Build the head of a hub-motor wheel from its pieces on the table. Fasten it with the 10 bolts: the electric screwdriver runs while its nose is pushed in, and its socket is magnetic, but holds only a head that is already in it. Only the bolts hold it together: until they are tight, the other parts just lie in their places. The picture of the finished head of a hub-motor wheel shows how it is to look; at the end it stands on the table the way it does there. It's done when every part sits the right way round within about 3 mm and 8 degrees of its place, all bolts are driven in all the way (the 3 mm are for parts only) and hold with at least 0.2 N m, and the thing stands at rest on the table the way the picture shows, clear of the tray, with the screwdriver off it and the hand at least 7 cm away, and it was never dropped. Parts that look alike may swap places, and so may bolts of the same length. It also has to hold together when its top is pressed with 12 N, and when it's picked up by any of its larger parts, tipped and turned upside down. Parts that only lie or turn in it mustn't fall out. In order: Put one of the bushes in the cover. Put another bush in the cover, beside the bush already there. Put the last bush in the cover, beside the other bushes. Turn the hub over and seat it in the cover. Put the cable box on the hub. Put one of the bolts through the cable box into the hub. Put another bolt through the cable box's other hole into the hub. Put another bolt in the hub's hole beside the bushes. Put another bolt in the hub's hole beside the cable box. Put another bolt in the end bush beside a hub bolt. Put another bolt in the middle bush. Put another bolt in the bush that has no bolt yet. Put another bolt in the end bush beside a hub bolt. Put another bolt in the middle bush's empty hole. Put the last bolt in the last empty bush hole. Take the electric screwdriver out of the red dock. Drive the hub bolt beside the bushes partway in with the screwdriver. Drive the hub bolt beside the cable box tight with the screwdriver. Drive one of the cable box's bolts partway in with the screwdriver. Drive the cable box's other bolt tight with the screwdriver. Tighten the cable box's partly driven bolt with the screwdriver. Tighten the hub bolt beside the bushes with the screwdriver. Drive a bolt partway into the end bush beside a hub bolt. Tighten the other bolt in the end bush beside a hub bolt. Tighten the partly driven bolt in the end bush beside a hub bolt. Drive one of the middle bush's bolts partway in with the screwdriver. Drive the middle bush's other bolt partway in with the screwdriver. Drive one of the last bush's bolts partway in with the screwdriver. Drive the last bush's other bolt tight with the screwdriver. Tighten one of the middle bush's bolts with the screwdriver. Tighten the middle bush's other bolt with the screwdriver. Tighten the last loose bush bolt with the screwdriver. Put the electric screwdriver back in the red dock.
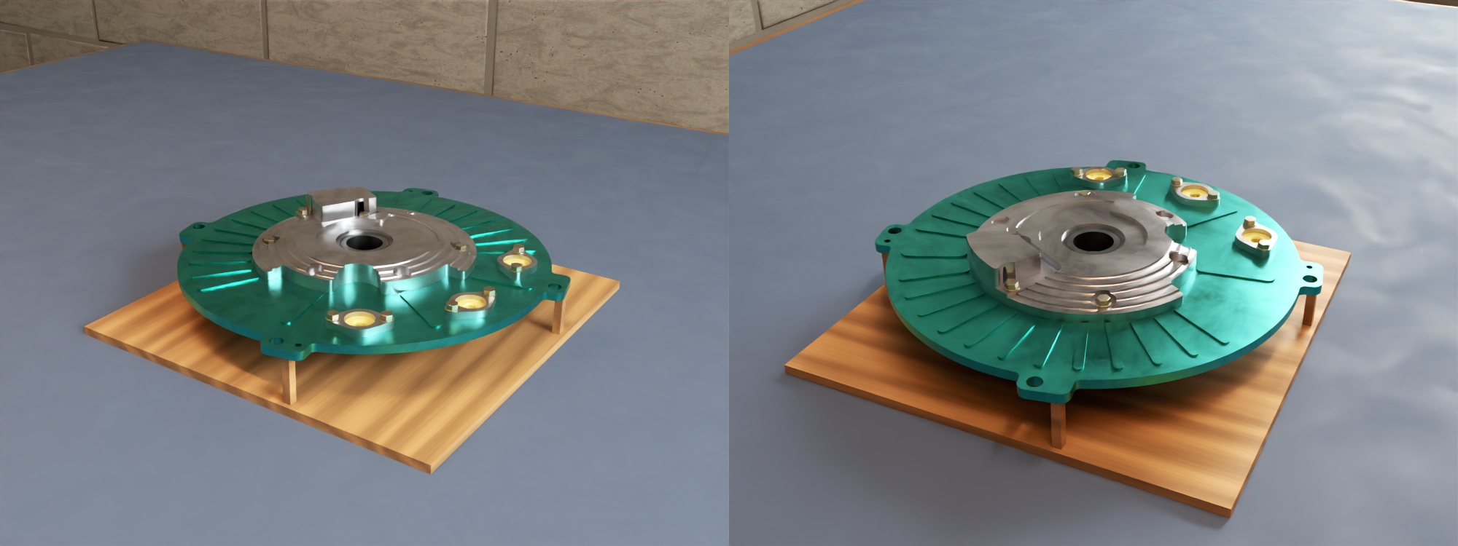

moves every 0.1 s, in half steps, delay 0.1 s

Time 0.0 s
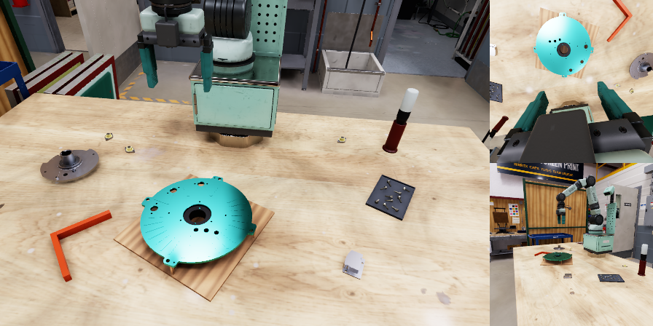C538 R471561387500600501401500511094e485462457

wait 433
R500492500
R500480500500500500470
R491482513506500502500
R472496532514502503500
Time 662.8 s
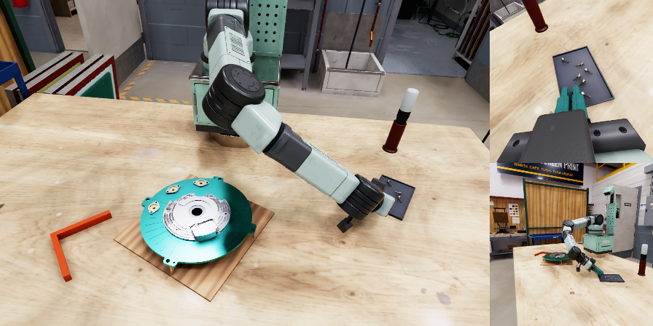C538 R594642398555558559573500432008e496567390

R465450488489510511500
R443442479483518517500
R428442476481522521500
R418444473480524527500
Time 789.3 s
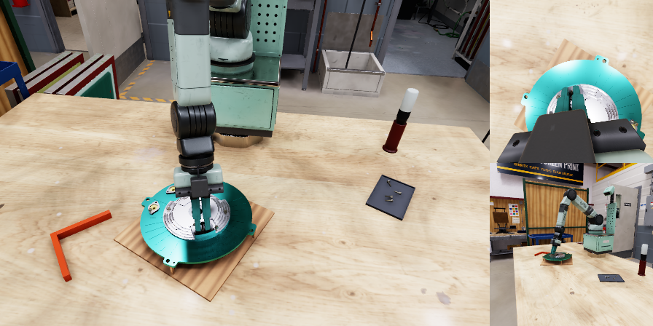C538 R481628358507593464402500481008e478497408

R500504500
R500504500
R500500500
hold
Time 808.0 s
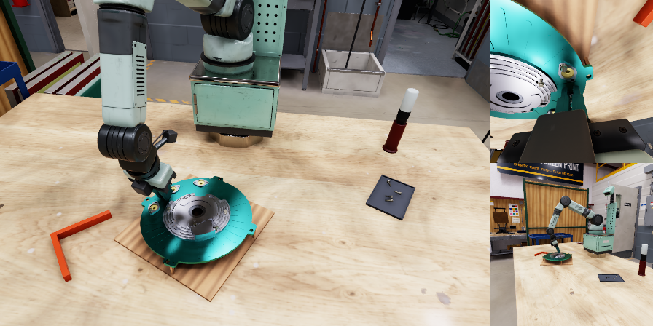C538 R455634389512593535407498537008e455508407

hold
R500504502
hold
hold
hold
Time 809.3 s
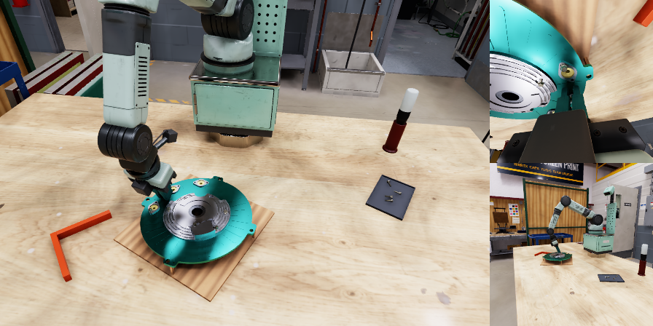C538 R455634389512593535407498537013e458508406

R504504500
hold
hold
hold
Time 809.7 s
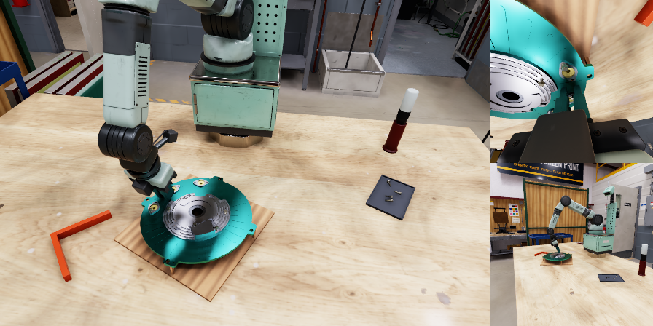C538 R455634389513593535407499537012e458508406

hold
hold
hold
hold
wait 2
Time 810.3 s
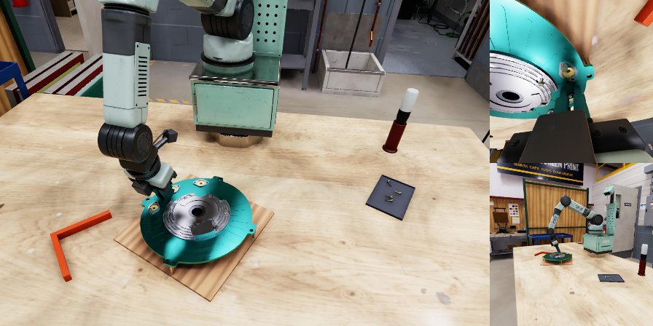C538 R455634389513593535407499537012e458508406

hold
hold
hold
hold
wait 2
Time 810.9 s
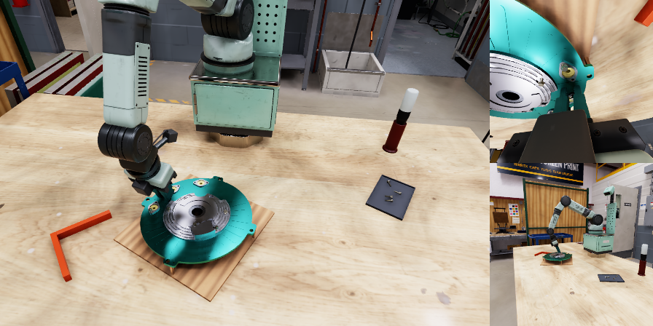C538 R455634389513593535407499537012e458508406

hold
hold
hold
hold
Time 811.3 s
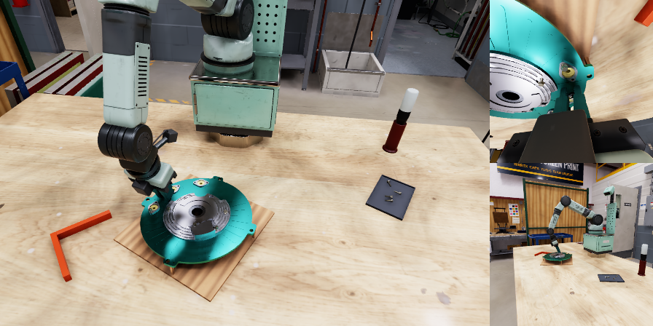C538 R455634389513593535407499537012e458508406

hold
hold
hold
hold
hold
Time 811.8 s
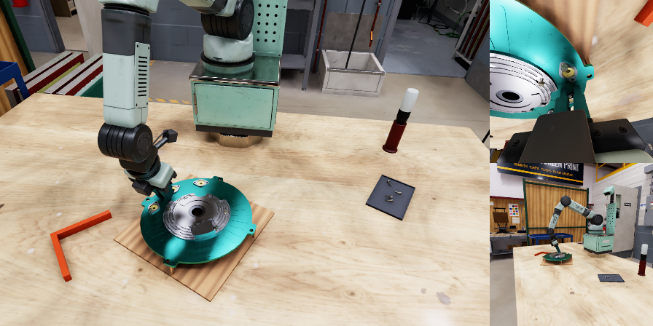C538 R455634389513593535407499537012e458508406

hold
hold
hold
hold
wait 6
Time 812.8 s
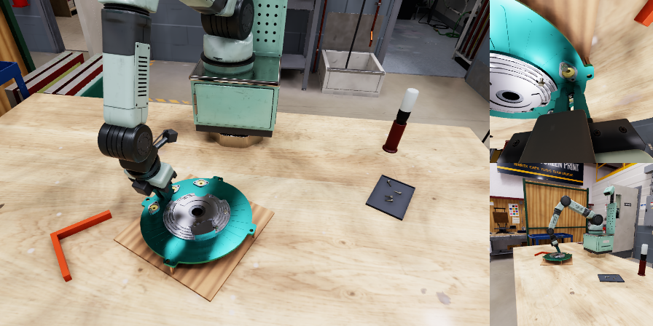C538 R455634389513593535407499537012e458508406

hold
hold
hold
hold
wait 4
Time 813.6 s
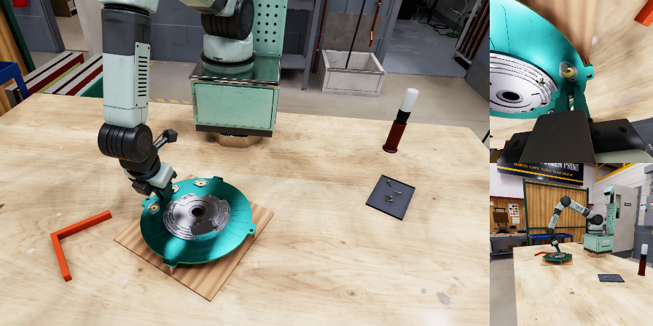C538 R455634389513593535407499537012e458508406

hold
hold
hold
hold
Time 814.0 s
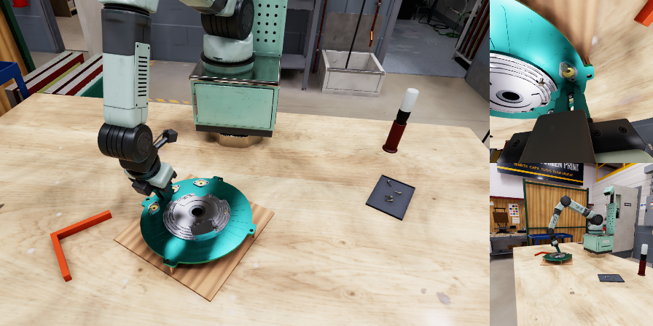C538 R455634389513593535407499537012e458508406

hold
hold
hold
hold
hold
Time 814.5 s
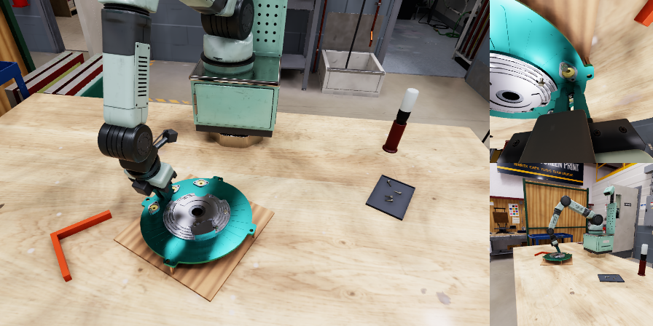C538 R455634389513593535407499537012e458508406

hold
hold
hold
hold
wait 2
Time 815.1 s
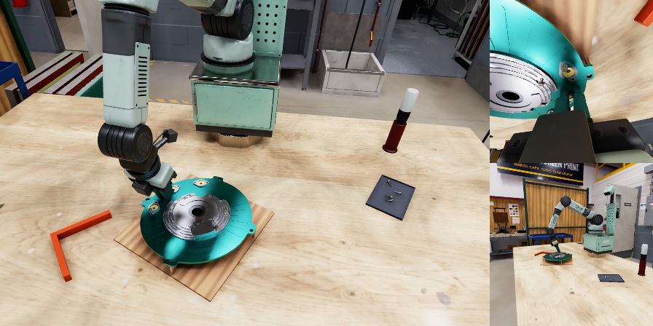C538 R455634389513593535407499537012e458508406

hold
hold
hold
hold
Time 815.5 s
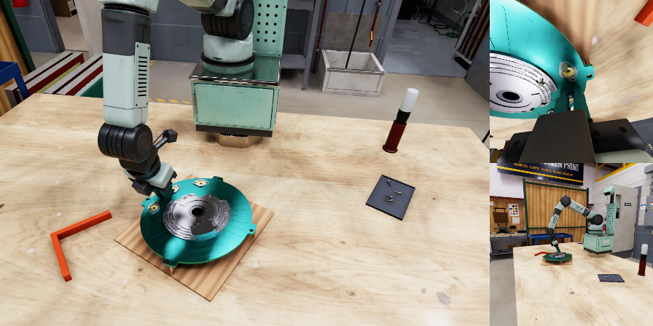C538 R455634389513593535407499537012e458508406

hold
hold
hold
hold
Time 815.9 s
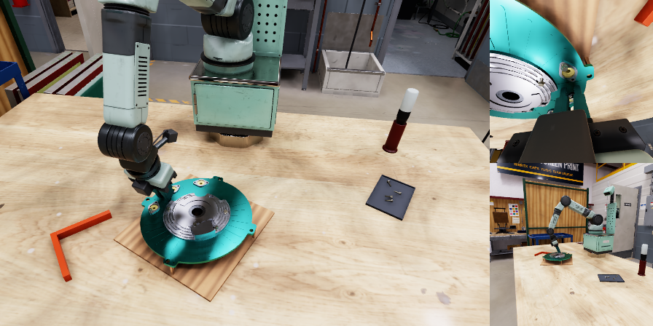C538 R455634389513593535407499537012e458508406

hold
hold
hold
hold
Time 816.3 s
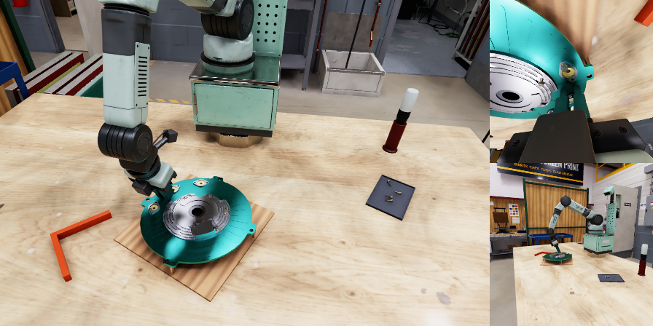C538 R455634389513593535407499537012e458508406

hold
hold
hold
hold
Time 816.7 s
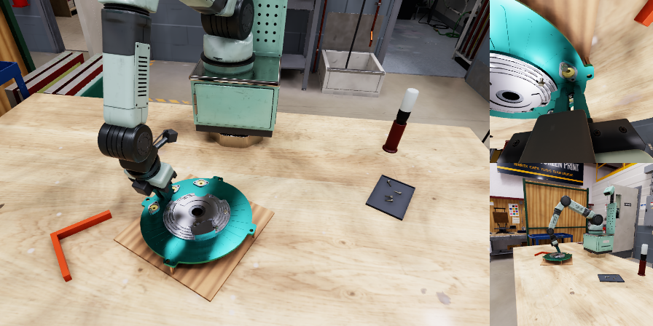C538 R455634389513593535407499537012e458508406

hold
hold
hold
hold
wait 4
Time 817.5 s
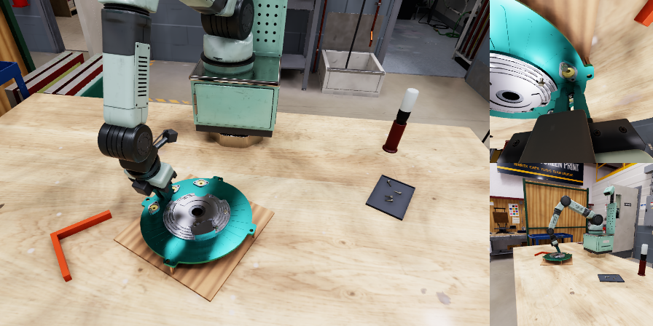C538 R455634389513593535407499537012e458508406

hold
hold
hold
hold
hold
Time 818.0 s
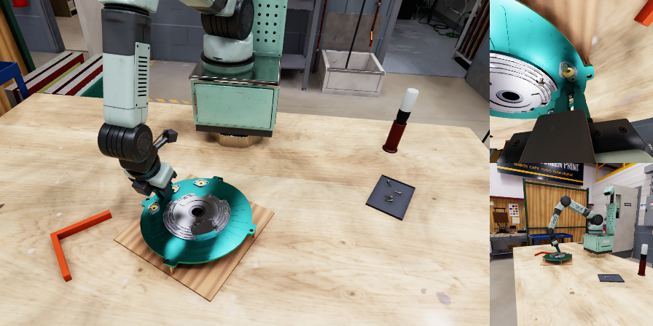C538 R455634389513593535407499537012e458508406

hold
hold
hold
hold
hold
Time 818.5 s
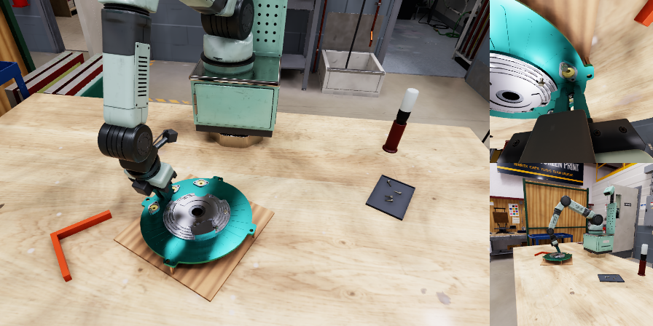C538 R455634389513593535407499537012e458508406

hold
hold
hold
hold
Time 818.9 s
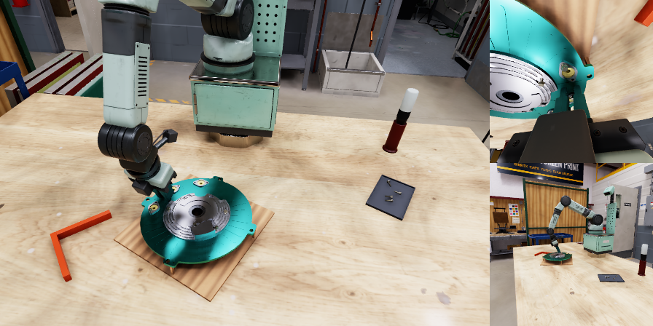C538 R455634389513593535407499537012e458508406

hold
hold
hold
hold
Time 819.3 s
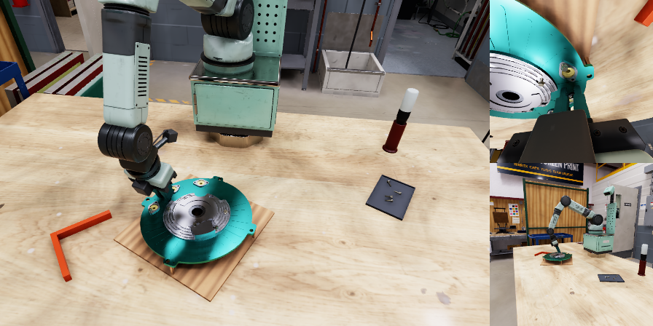C538 R455634389513593535407499537012e458508406

hold
hold
hold
hold
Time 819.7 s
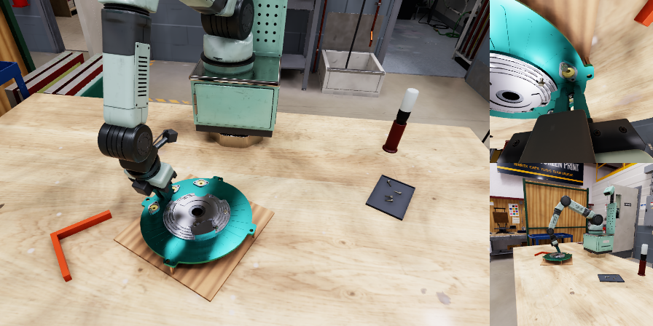C538 R455634389513593535407499537012e458508406

hold
hold
hold
hold
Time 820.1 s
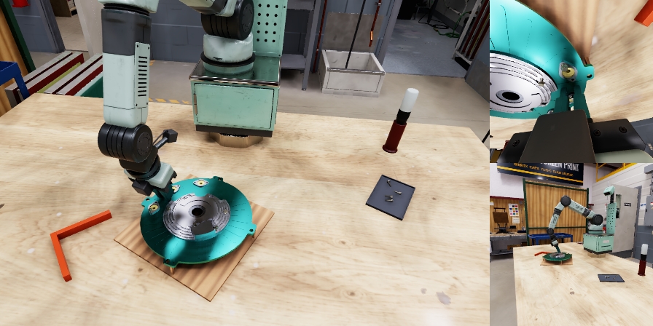C538 R455634389513593535407499537012e458508406

hold
hold
hold
hold
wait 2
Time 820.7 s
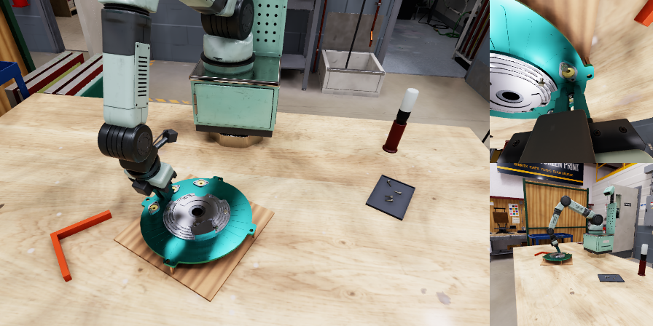C538 R455634389513593535407499537012e458508406

hold
hold
hold
hold
hold
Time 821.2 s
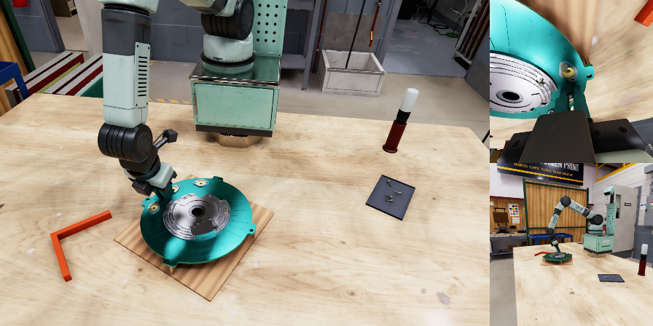C538 R455634389513593535407499537012e458508406

hold
hold
hold
hold
hold
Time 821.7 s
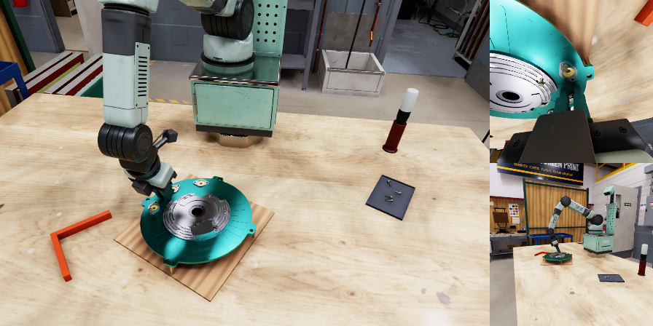C538 R455634389513593535407499537012e458508406

hold
hold
hold
hold
hold
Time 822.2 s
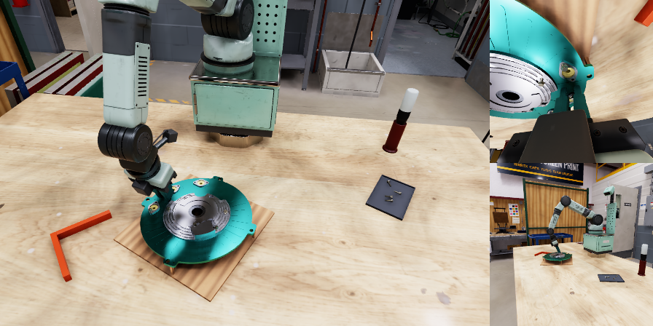C538 R455634389513593535407499537012e458508406

hold
hold
hold
hold
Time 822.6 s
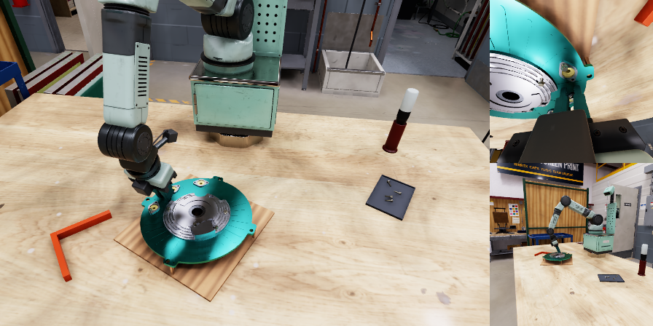C538 R455634389513593535407499537012e458508406

hold
hold
hold
hold
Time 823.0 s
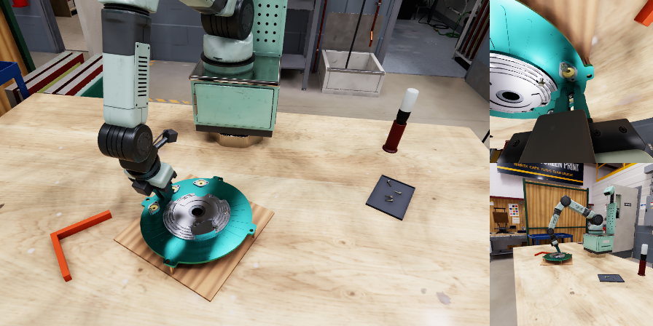C538 R455634389513593535407499537012e458508406

hold
hold
hold
hold
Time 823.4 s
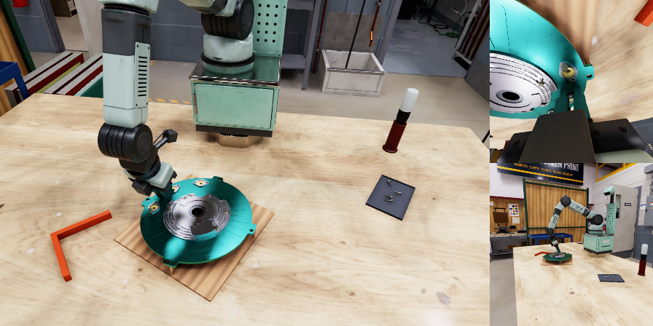C538 R455634389513593535407499537012e458508406

hold
hold
hold
hold
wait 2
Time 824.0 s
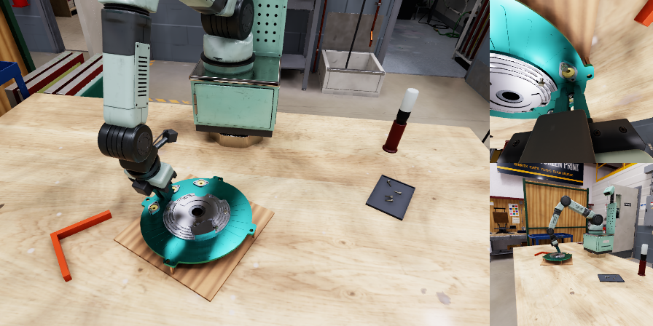C538 R455634389513593535407499537012e458508406

hold
hold
hold
hold
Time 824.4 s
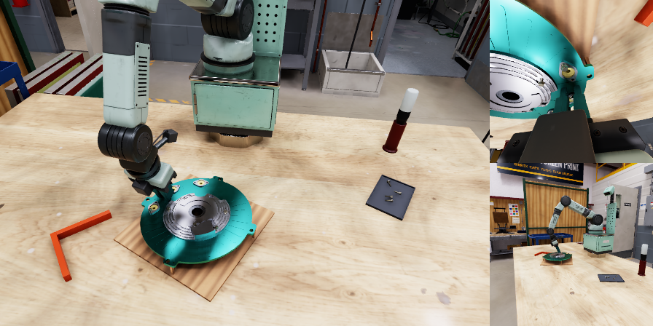C538 R455634389513593535407499537012e458508406

hold
hold
hold
hold
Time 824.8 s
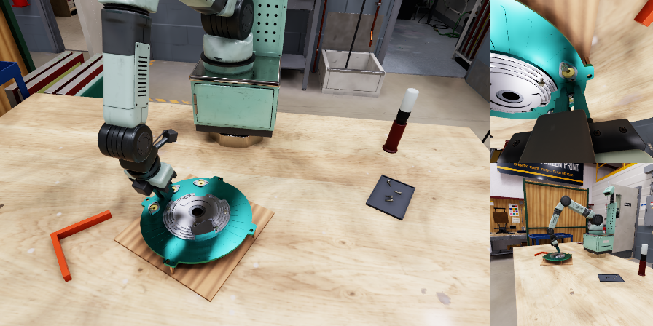C538 R455634389513593535407499537012e458508406

hold
hold
hold
hold
hold
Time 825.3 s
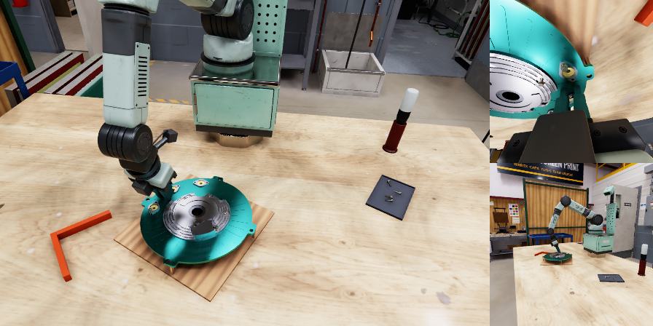C538 R455634389513593535407499537012e458508406

hold
hold
hold
hold
